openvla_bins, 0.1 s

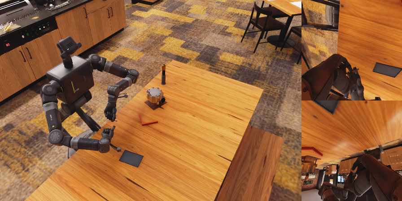R -266 187 1613, 29 -77 58, -42 44 79, 9, tips 18 30 107, 18 64 108, 7 44 74, -10 40 66, -21 39 60. L -268 152 1625, 17 91 -37, 48 -41 -78, 0, tips 18 -40 106, 19 -56 107, 7 -45 62, -10 -43 56, -22 -42 51. Base. Camera 1383, -2 -74 -67

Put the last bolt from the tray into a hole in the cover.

128 128 128 128 128 128 24 128 128 128 128 128 128 128 128 128 128 128 128 128 128 128 128 128 128 128 128 128 0 128 128 128 128 128 128 128 128 128 128 128 128 128 128 128 128 130 128
